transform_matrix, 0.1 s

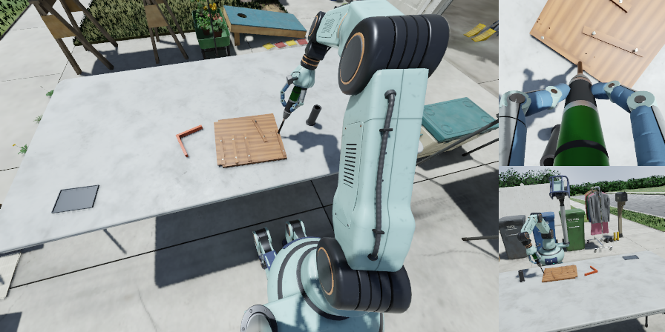R 531 -103 161, -15 27 -95, 99 0 -15, 28, tips 0 -24 146, 19 9 146, -16 12 146. Base. Head -14 62. Camera 41 194 650, 46 -11 -88, -24 -97 0
matrix: 0.037 0.989 -0.146 0.531 0.963 0.004 0.269 -0.103 0.267 -0.150 -0.952 0.161; gripper: 0.028; thumb: 0.000 -0.024 0.146; index: 0.019 0.009 0.146; middle: -0.016 0.012 0.146
base: 0.000 0.000 0.000
head: -0.245 1.081

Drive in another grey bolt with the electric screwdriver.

matrix: 0.050 0.981 -0.186 0.537 0.939 0.017 0.343 -0.114 0.340 -0.192 -0.921 0.159; gripper: 0.013; thumb: 0.000 0.004 0.130; index: -0.014 -0.009 0.121; middle: 0.015 -0.009 0.120
head: -0.247 1.079
